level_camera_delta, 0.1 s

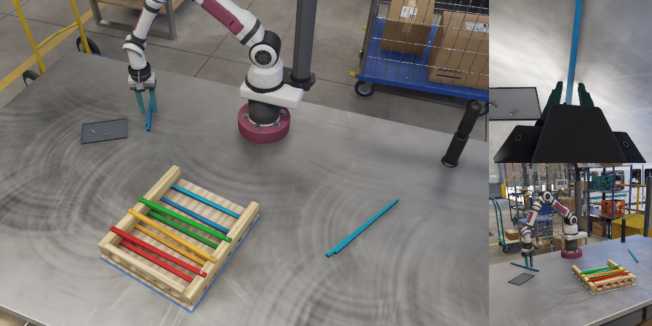R -344 957 1152, 0 100 0, 100 0 7, 30. Camera 1741, -2 73 68, 100 2 0

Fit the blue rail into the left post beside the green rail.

R500507500500500500493
